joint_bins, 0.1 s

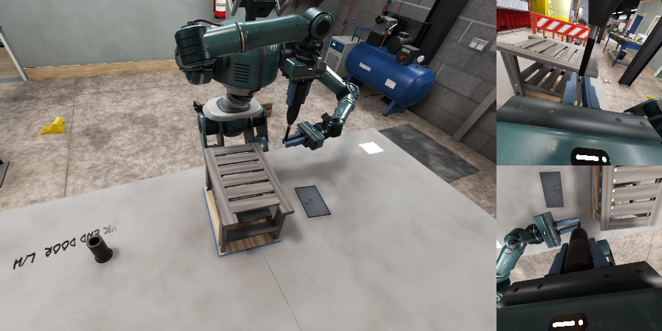R joints 115 13 -84 92 -65 100 -97, 383 7 394, 0 0 -100, 0 -100 0, 37. L joints 42 51 -62 113 -41 36 -81, 386 17 228, 1 -99 -11, -100 -1 0, 12. Torso joints 396. Base. Camera 914 -435 735, -63 36 -69, 41 90 10

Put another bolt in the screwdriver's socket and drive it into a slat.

129 128 129 127 128 129 128 1 128 128 128 128 128 128 128 28 128 128 128 128
